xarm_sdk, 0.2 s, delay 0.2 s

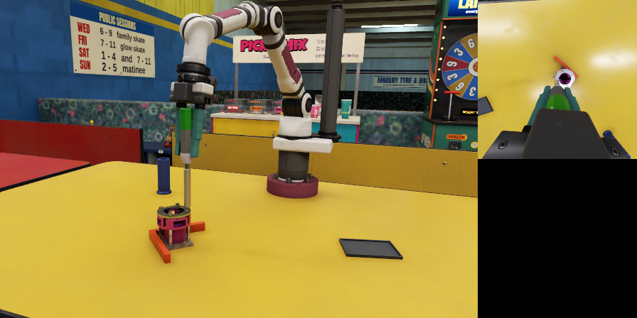R 495 -138 209, 15 -3 -99, -15 -99 0, 28. Camera 1145 196 340, -93 -31 -20, -32 95 2
arm.set_servo_cartesian([494.8, -138.3, 208.5, 179.9, -8.8, -8.9])
arm.set_gripper_position(294)

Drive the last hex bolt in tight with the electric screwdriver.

arm.set_servo_cartesian([494.7, -142.0, 206.1, 179.7, -8.2, -9.0])
arm.set_gripper_position(3)
